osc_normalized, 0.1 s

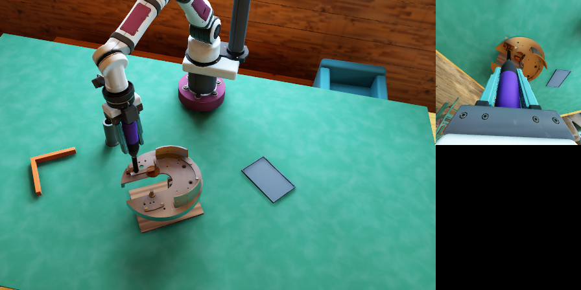R 464 -90 243, 9 13 -99, -78 63 1, 35. Camera 1067 175 1042, -63 -6 -77, -18 98 7

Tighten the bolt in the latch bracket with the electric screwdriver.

[-0.005, 0.006, 0.000, 0.000, 0.000, 0.000, 1.00]
